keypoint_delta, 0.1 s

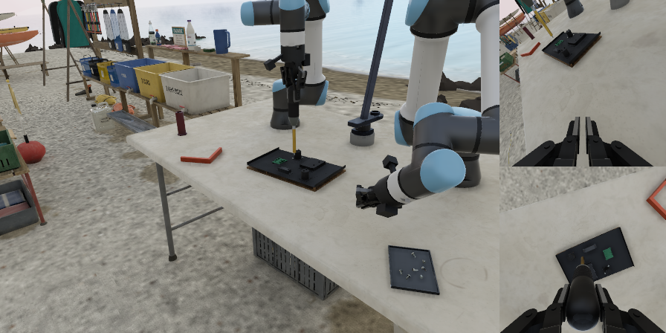R 125 284 1182, 0 100 -1, -39 1 92, 36. L 271 499 831, -30 65 70, 92 39 3, 8. Camera 590, -2 41 91, 100 6 0

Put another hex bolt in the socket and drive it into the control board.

R472505539493500516505500487 L501486469519538458511535470
